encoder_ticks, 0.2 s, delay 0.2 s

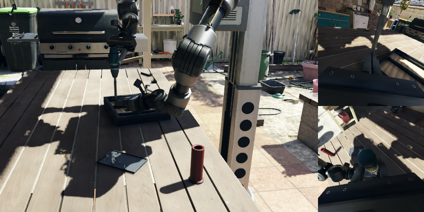R joints 87 -1 -111 95 -22 -27 -73, 507 197 287, 33 70 -64, 90 -43 0, 36. L joints 42 43 -120 92 57 -8 -124, 497 202 111, 80 -56 -21, -57 -82 0, 2. Torso joints 863. Base. Camera 453 1439 543, -10 -93 -34, -99 10 2
3035,2035,787,3127,1800,1744,1218,36,2523,2540,688,3092,2700,1961,638,2,863,0,0,2048

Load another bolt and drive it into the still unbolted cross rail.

3029,2036,782,3127,1807,1738,1210,0,2491,2520,704,3038,2748,2013,652,3,863,0,0,2048
